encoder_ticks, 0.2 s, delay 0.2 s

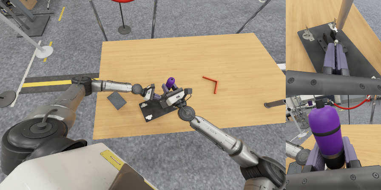R joints 62 33 -93 114 -45 -25 -73, 483 54 1048, 50 86 2, 86 -50 1, 36. L joints 36 43 -73 99 120 -14 104, 471 72 853, 33 -89 -33, -94 -35 0, 2. Torso joints 391. Base. Head 34 68. Camera 207 31 1515, 30 20 -93, 56 -83 0
2756,2424,995,3349,1537,1767,1218,36,2456,2535,1219,3170,3409,1884,3236,2,391,0,0,2048,2434,2827

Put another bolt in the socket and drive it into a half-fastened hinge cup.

2757,2424,995,3349,1537,1767,1218,0,2478,2523,1196,3166,3397,1897,3260,0,391,0,0,2048,2434,2827
